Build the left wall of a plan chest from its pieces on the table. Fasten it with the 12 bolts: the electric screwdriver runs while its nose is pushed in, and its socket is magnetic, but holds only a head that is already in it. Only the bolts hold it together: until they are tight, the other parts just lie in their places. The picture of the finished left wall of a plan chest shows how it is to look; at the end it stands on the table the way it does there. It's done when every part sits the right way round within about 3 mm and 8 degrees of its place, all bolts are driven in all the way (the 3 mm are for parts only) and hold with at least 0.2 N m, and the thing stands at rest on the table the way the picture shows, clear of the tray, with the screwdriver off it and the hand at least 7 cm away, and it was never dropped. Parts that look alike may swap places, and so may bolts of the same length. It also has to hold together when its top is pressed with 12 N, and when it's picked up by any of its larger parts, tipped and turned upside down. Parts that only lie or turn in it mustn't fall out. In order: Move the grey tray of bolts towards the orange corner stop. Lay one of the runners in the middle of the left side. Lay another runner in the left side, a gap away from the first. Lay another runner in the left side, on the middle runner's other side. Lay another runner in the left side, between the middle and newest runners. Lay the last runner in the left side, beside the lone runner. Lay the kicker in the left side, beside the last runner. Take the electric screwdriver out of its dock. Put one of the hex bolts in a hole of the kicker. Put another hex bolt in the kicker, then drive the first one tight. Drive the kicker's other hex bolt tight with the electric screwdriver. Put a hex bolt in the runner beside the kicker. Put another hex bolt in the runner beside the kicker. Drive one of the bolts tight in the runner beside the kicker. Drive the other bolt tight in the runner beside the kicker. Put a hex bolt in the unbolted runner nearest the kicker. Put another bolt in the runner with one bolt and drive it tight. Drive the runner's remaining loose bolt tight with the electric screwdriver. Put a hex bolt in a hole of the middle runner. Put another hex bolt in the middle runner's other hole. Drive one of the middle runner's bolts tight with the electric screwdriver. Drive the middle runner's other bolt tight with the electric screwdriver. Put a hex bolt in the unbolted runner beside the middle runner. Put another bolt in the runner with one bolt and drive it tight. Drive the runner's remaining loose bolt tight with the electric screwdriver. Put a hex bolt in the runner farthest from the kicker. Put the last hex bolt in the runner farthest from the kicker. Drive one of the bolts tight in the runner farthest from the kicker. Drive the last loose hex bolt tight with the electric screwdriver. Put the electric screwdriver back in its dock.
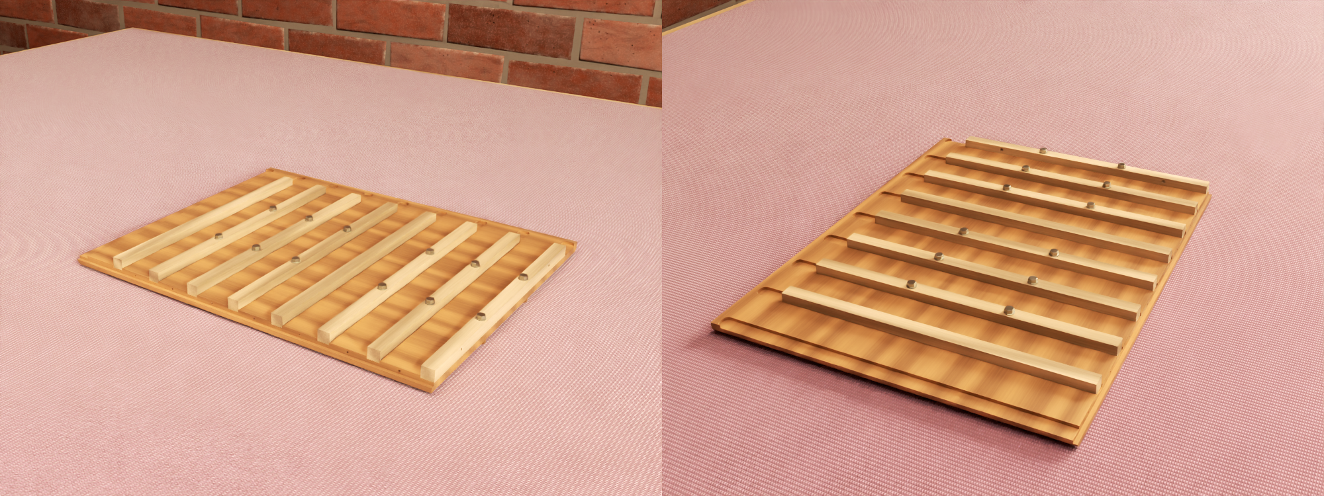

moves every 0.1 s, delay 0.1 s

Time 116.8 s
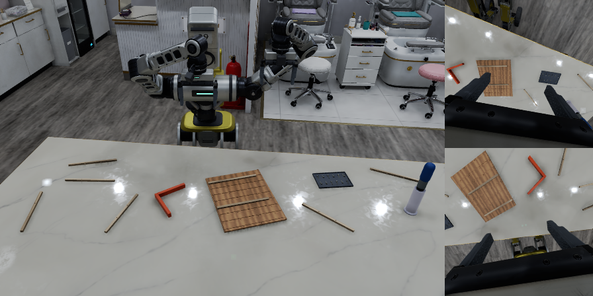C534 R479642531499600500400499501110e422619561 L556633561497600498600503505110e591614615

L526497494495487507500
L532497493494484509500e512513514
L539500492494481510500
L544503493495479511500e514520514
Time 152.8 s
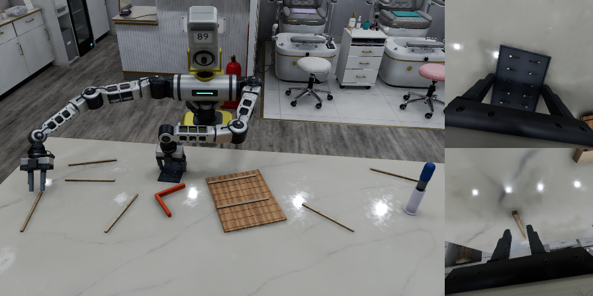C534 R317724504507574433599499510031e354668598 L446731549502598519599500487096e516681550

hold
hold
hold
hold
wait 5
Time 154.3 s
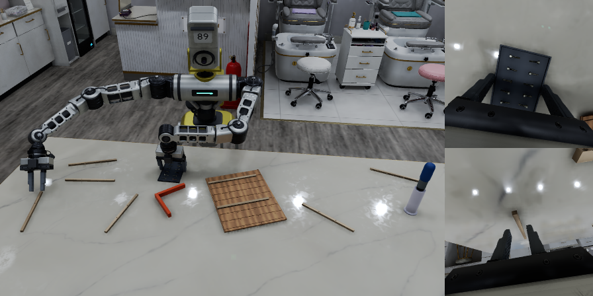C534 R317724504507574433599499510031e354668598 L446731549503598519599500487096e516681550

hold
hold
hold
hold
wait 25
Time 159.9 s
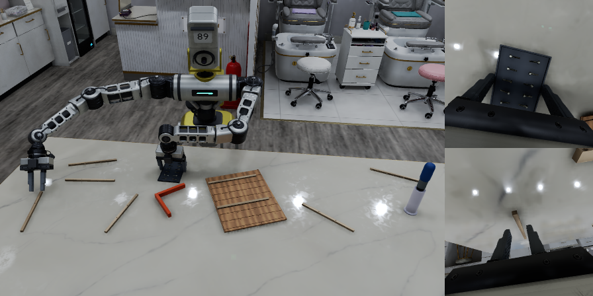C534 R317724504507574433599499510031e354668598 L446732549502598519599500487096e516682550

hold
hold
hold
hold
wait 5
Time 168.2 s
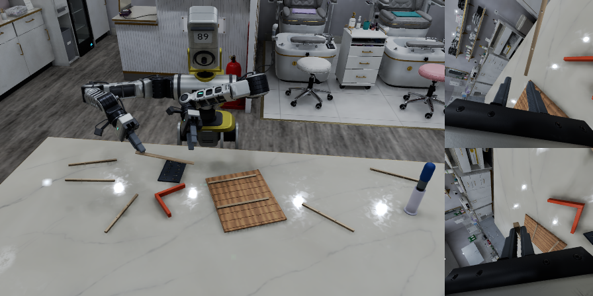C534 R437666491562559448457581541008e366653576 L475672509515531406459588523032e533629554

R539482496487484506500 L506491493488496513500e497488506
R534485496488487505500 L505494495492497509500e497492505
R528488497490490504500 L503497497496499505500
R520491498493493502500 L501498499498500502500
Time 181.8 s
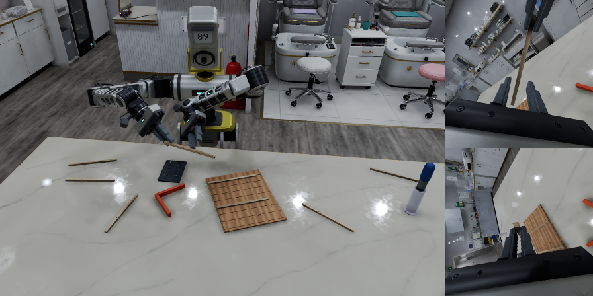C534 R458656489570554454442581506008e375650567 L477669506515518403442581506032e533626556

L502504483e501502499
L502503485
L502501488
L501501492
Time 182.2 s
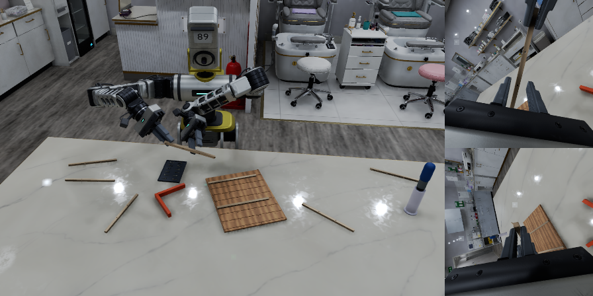C534 R458656489570554454442581506008e375650567 L478670499516518403442581506032e533627555

L501501496500500500468
hold
hold
hold
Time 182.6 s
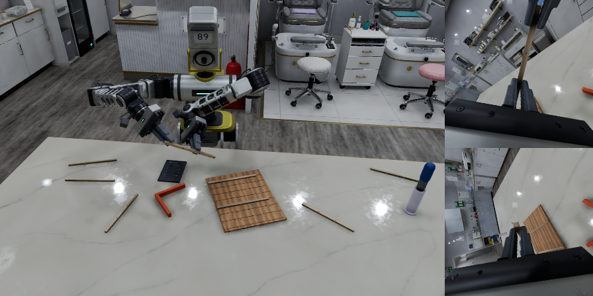C534 R458656489570554454442581506008e375650567 L478670497516518403442581506009e534627555

R500500500500500500523
hold
hold
hold
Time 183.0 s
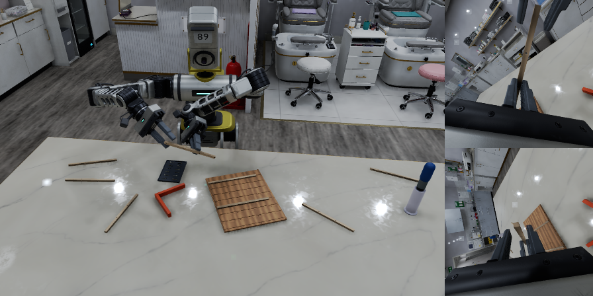C534 R458656489570554454442581506031e375650567 L478670498516518403442581506009e534627555

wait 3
R498498501
R494496503
R489493507e493495508
R484492511501501500500 L500501500501501500500
R479494517503502501500 L503504500503501500500
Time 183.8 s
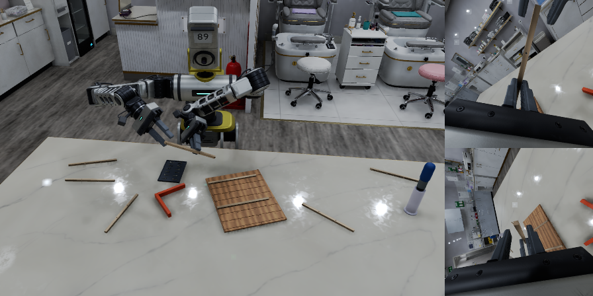C534 R454654491570554454442581506031e372649570 L478670497516518403442581506009e534627555

R475499522506502502500 L507509499506501500500
R473507525509504502500 L513516498511502499500
R472514526511505502500 L519522498517503498500
R470523527514506503500 L526528499522505498500
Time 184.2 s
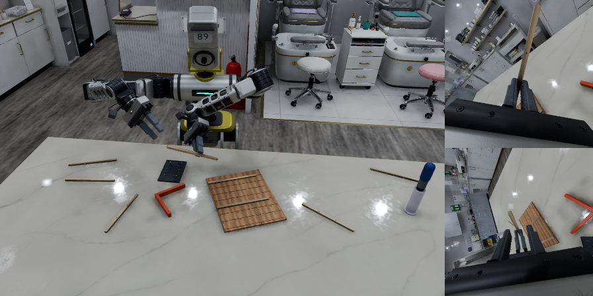C534 R443655501566560456440578517031e364650579 L482676497514531406443580518009e542628555

R469528528515508504500 L531532501525507498500
R469530528515508505500 L534532501527507498500
R469530528515508505500 L534531502528508499500e541508509
R469530528514509505500 L533532504528509499500
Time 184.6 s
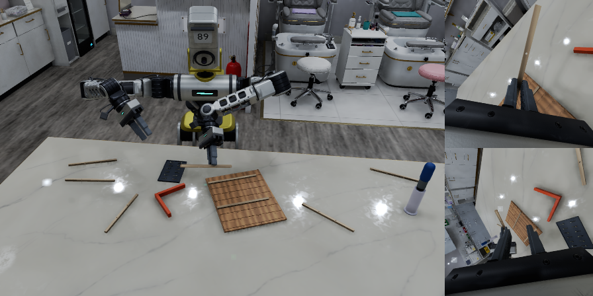C534 R431665512559571462440570538031e359653587 L494688497508560420448571548009e557631556

R469528529513509505500 L533533507527509500500
R469529529514510505500 L532534508527509500500
R469529527514510506500 L530534508527510501500
R469529527513510506500 L529532509526511501500
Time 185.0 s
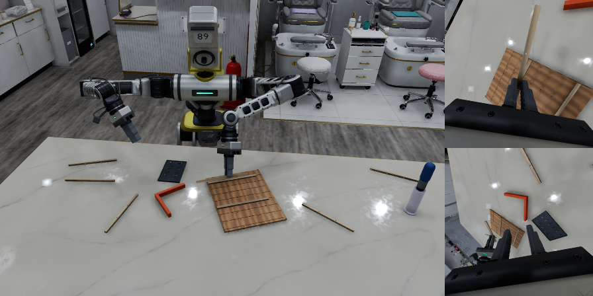C534 R416680526547584471443553562031e353658601 L510704500498589455458540582009e574640560

R469528527512510506500 L528530509524510502500
R468529526512511506500 L524529507521509502500
R467530526511511507500 L519529505516507501500
R467528528511511507500 L513525504510505501500
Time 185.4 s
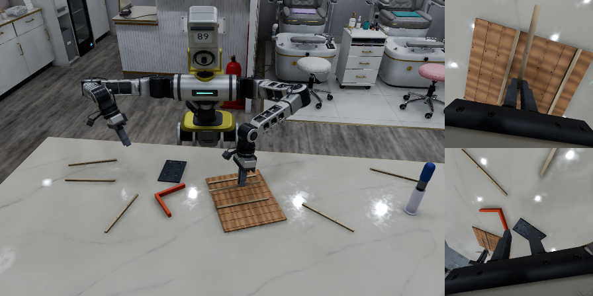C534 R402693538535592480450536579031e351662612 L521717504490599489470508595009e577649559

R466526530511511507500 L508520503506503501500
R465524530510511508500 L504514501
R464524529509511508500 L501509501
R465525528509511508500e502509524 L500505500
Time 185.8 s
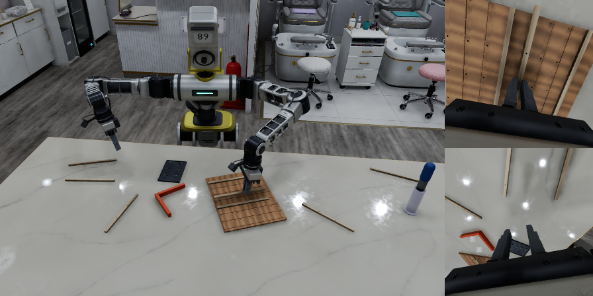C534 R386704550522597490462518591031e351665624 L525725505489599497473500596009e577653559

R467526527508511508500 Le498498499
R471525522507510507500e503505518
R477524518506508506500 L500499500
R483524513504506505500
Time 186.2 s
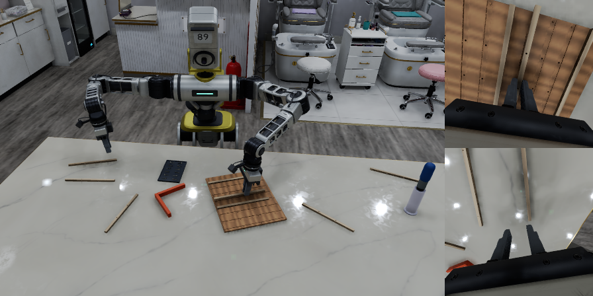C534 R373715561510599499476504597031e352667633 L524726505489599497473500596009e577653559

R488522509502504503500
R494518505
R498514502
R501509500
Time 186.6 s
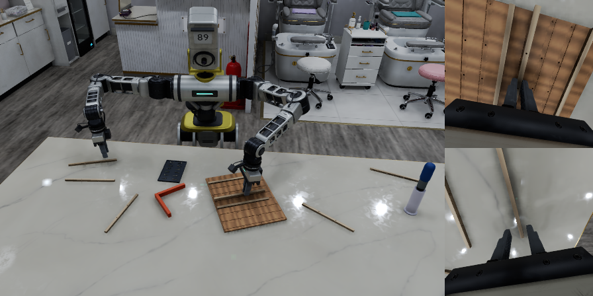C534 R368724564507600501480500598031e352667635 L525726505489599497473500596009e577653559

R501504500
R501501500500500501500
hold
hold
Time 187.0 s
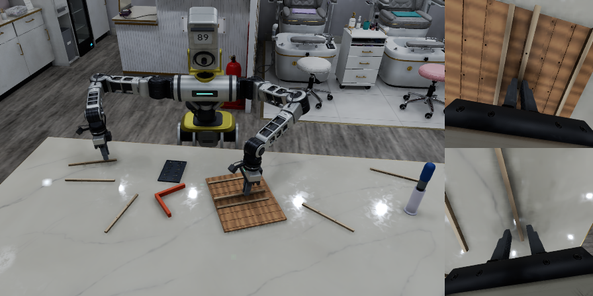C534 R369726565506600501480500598031e352667635 L525726505489599497473500596009e577653559

hold
hold
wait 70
L501502499498500499500
L502504498494500498500
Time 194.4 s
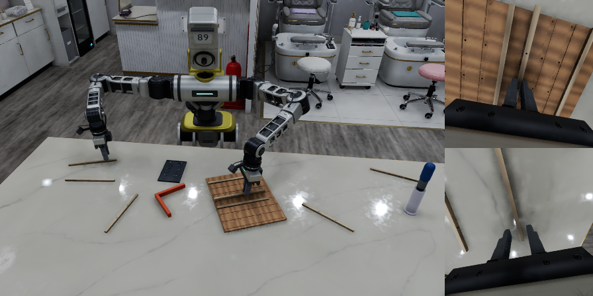C534 R369726565506600501480500598031e352667635 L525727505490599496473501596009e577653559

L502505498494500498500
L501504499
L500503500
L500503501
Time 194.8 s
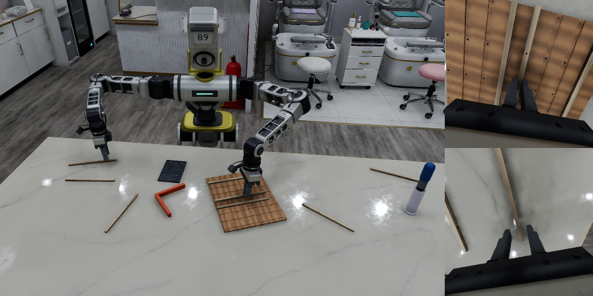C534 R369726565506600501480500598031e352667635 L525728504491599491474507596009e578653559

L500502502
L500502503502500500500
L500503502504500501500
L500503500506500501500
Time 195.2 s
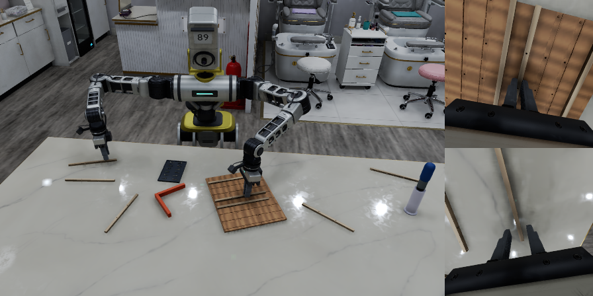C534 R369726565506600501480500598031e352667635 L525729504491599493473505596009e578653559

L500503500505500501500
L500503500
L500503499
hold
hold
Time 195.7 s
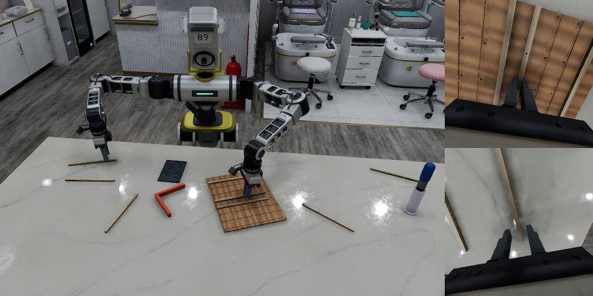C534 R369726565506600501480500598031e352667635 L525729504490599497473500596009e577654558

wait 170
R500501499
R500503499
R500505500
R501508501
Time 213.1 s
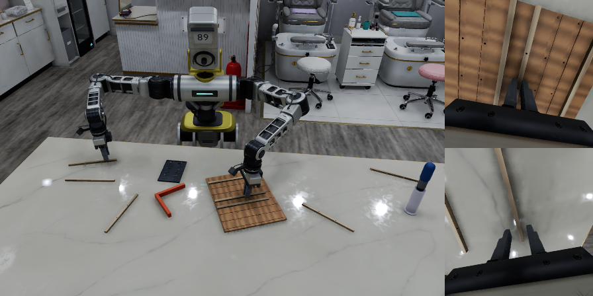C534 R369727565506600501480500598031e352666635 L525729504490599497473500596009e577654558

R501510501
R500510500500500499500
R500508499
R501505499
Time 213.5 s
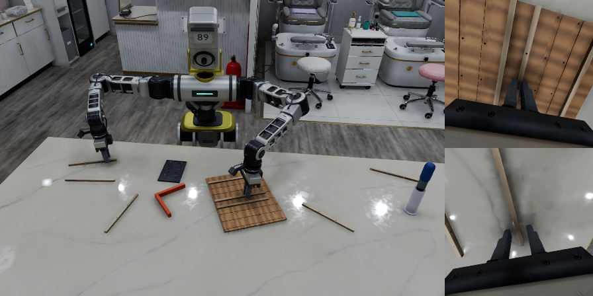C534 R369731565507600501480500598031e352666634 L525729504490599497473500596009e577654558

R501503500500500500468 L500503500500500500515
R500502500 L500503500500500500511
L500502500
hold
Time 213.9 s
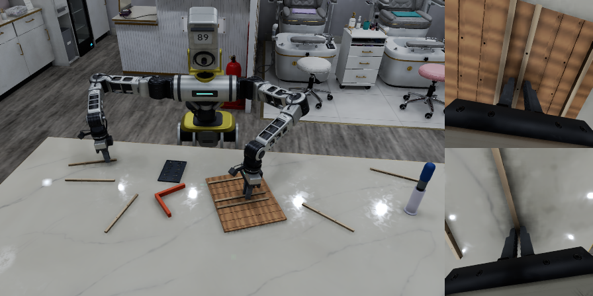C534 R369732565507600501480500598008e352666634 L525729504490599497473500596020e577655558

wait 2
R500500500 L500501500
R500497500 L500499500
R500493501 L500495500
R500487500e501504502 L499487500
R502481498500501500500 L496479500501499502500
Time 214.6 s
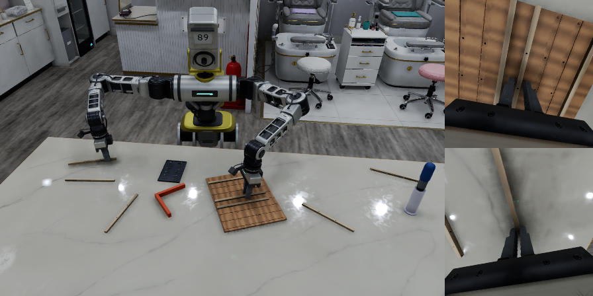C534 R369729565507600501480500598008e352667635 L525727504490599497473500596020e577653558

R507476493499505499500 L490473499503497504500
R512473488498509498500 L485470497504495505500
R519474482497513497500 L476468495506492508500
R525476475496517495500 L468469494509489510512e482493491
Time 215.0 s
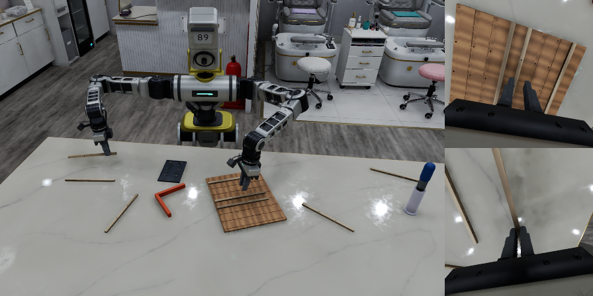C534 R374717560509600497493504600008e351667631 L518714503481598502466492594020e574650557

R528480469496521493500 L462473495511487512500
R530484466495524492500 L459476496512486514500
R533485466495526491500 L458479495514485514500
R535485466495526490500 L460480494514486513500
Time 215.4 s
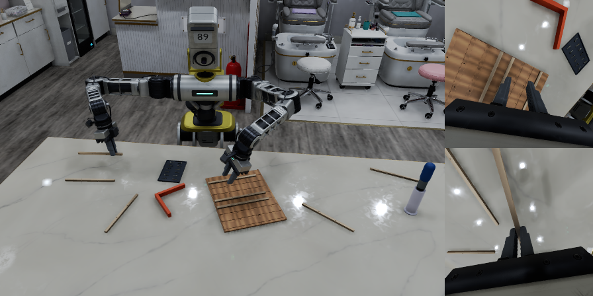C534 R388710546517597486529509595008e350664620 L501703501461591514452467581032e564650552

R536487466495526489500 L466484496513489510500
R538488466496526488500 L474487497510491508500
R538488467497525487500e504491472 L482491497507494506500
R538490468497525486500 L490495497504497504500
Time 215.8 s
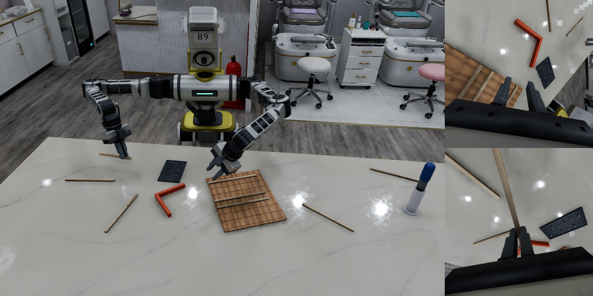C534 R402705533525593474560507580008e351663610 L490697499448583521447450568032e557652549

R538492469498525485500
R539494470498525484500e508494472 L499501500
R541494470498525483500
R541495471499524482500
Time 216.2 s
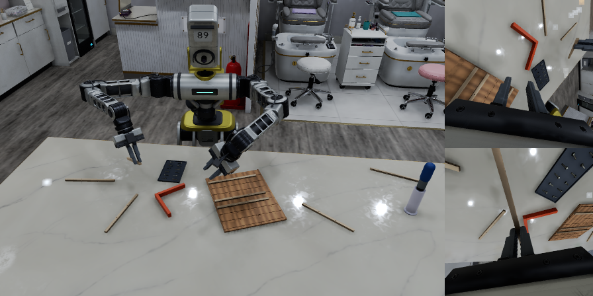C534 R422701518534584458587489548008e355659594 L488696499446581522447447566032e555652548

R541498473500523481500e513498471
R542500474501522481500 L500500500500499500500
R542500474501522480500 L500499500
R543501475501521479500
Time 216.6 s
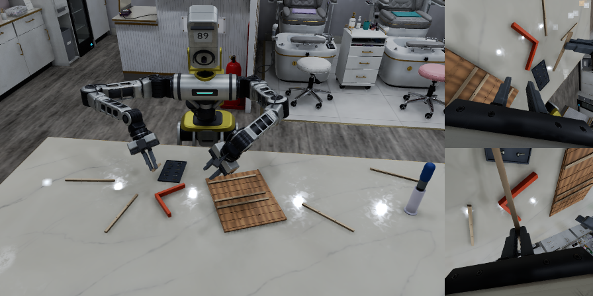C534 R441700506541574447591462517008e362659581 L488696499446581522446447566032e556652549

R543502476501520478500
R543502476502520478500e523511471
R542503477503519478500 Le499500500
R540502479502517479500
